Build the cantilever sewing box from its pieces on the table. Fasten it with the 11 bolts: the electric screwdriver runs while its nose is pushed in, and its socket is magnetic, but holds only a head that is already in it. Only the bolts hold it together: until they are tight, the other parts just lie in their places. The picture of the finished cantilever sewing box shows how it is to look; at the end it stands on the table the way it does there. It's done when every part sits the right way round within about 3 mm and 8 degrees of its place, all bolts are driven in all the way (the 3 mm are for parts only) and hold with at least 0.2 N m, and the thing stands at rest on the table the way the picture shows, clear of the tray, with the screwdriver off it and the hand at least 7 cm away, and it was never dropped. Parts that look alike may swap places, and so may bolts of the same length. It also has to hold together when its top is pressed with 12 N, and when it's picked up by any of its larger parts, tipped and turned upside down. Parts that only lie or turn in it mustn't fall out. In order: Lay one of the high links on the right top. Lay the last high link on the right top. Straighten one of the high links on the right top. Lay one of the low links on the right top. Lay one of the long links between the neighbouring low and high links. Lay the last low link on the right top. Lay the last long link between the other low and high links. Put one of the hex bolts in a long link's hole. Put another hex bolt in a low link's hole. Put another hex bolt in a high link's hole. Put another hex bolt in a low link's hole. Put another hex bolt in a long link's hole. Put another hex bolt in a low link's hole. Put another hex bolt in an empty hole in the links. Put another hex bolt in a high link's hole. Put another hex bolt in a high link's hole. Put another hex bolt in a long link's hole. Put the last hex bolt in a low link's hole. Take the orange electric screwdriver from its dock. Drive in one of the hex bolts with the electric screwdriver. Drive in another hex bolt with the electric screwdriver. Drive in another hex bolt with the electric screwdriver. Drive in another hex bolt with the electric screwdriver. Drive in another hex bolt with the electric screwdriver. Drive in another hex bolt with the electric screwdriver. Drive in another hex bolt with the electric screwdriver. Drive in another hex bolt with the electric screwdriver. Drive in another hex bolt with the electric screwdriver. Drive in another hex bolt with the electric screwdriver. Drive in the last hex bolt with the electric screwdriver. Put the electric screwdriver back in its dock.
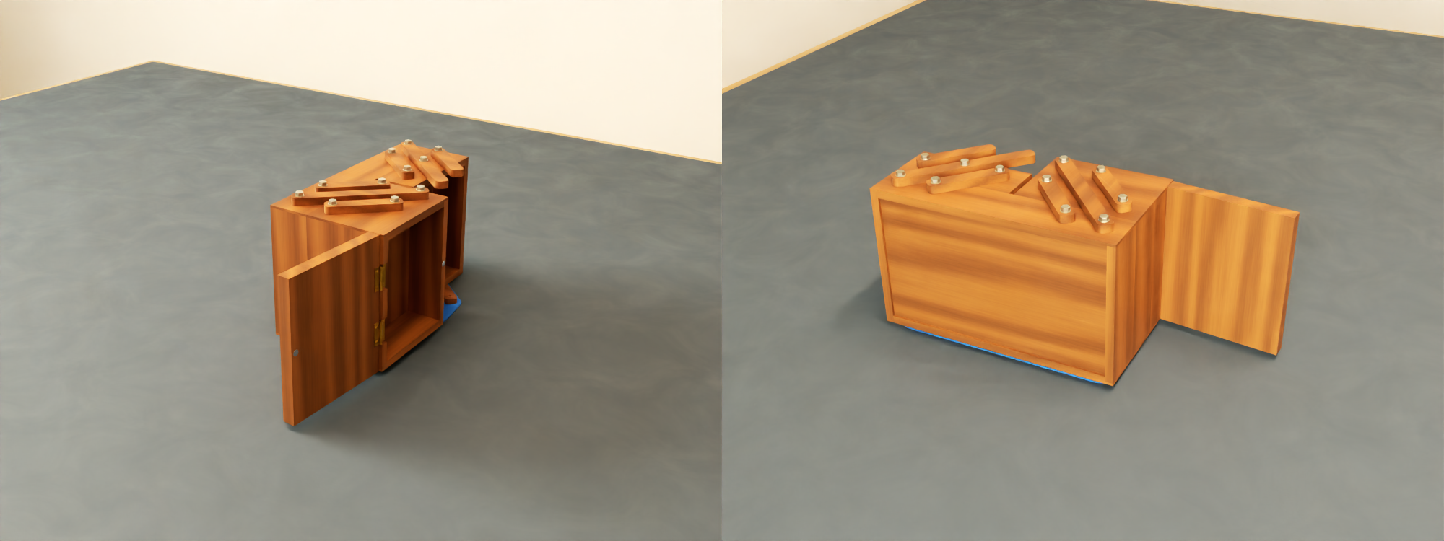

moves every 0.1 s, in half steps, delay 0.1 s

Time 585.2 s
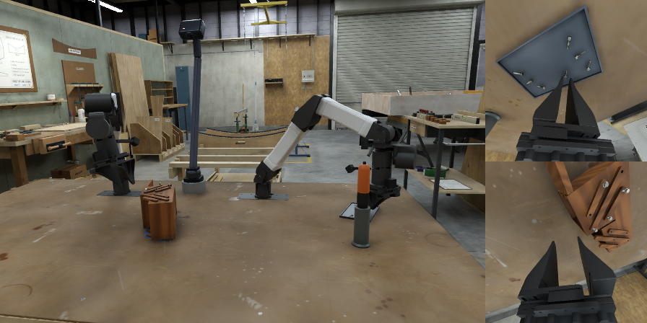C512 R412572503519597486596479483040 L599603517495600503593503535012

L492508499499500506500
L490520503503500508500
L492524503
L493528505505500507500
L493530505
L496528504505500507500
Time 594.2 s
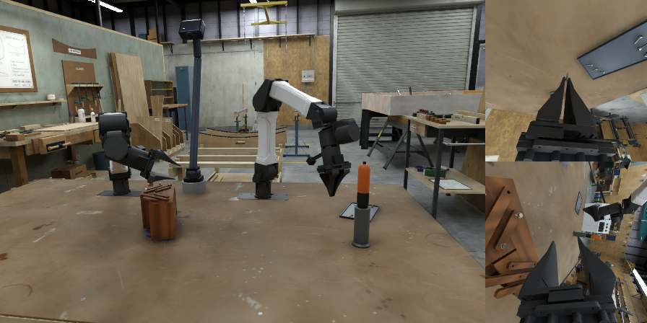C512 R454561501588544517539412526040 L558588507507595469599497514006

L343466463446532501500
L340466469445536505500
L336468475445540509500
L333464476444544515500
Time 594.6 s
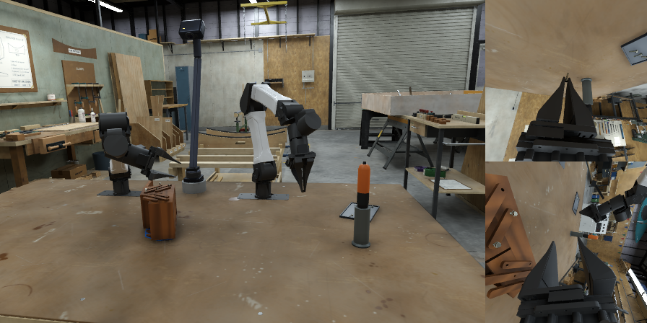C512 R454560501588544517539412526040 L535583505499585447600498494006

L329462480444548519500
L327460484445550525500
L326456490447554529500
L324454496449556531500
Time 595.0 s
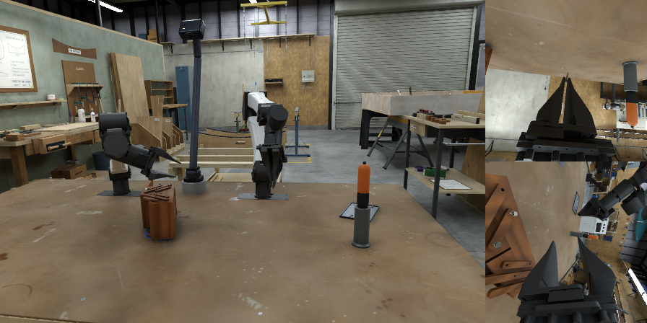C512 R454560501588544517539412526040 L514579504480571432596500471006

L323452500450560536500
L325446504452560538500
L327442506456562540500
L326444510460562540500
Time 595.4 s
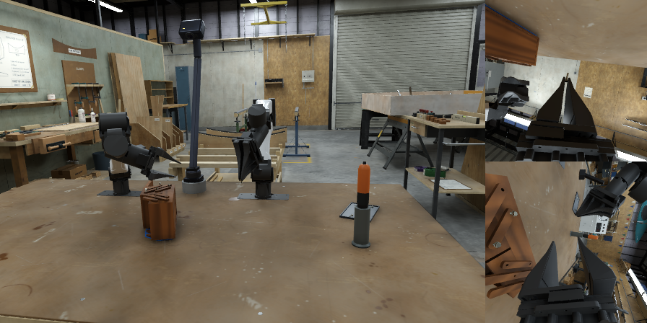C512 R454560501588544517539412526040 L488573506447549431580504441006

L324446514464562541500
L323450520468562541500
L325454526472560540500
L327450524474556538500
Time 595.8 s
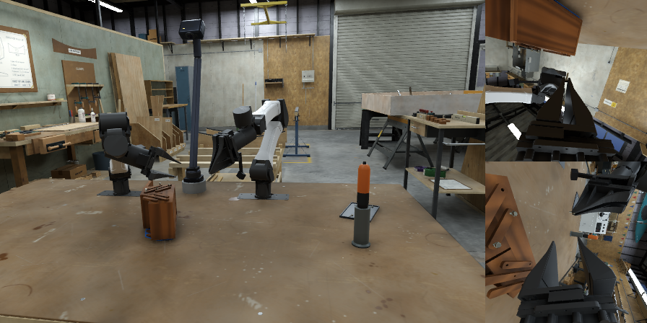C512 R454560501588544517539412526040 L464568509422532447558506419006

L329442522476552538500
L346456520479546532500
L366480520485538527500
L402504519492528519500
